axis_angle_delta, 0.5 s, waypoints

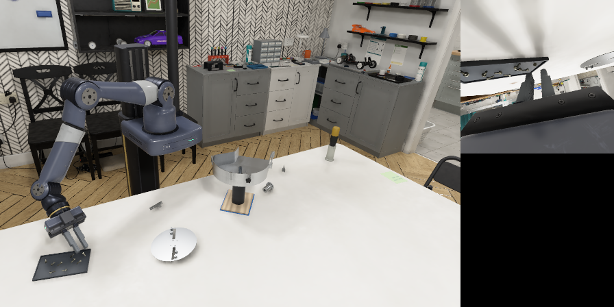R 387 -491 34, 80 12 -59, -15 99 0, 16. Base. Camera 1225 -650 776, -65 61 -46, 66 75 5

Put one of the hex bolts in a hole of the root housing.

position: 0.0 0.0 -0.7; rotation: -0.46 -0.81 0.37 0.5
base: 0.0 0.0 0.0
